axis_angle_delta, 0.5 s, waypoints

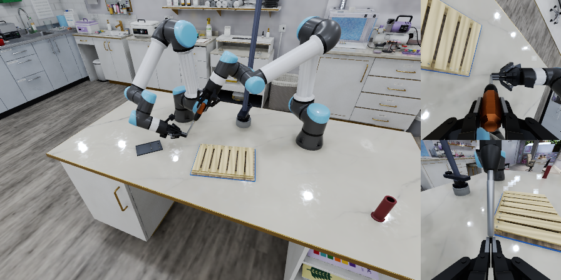R 364 -256 94, -43 76 -48, 87 49 0, 2. L 305 -151 262, 26 -43 -87, 43 -75 50, 29. Camera 1223 292 805, -73 -32 -60, -39 92 -3

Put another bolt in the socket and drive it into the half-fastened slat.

right position: -0.1 0.2 0.4; rotation: -0.84 -0.54 -0.01 6.0; gripper: 0.0
left position: 0.0 0.0 0.0; rotation: -0.27 -0.91 0.32 0.2; gripper: 1.0
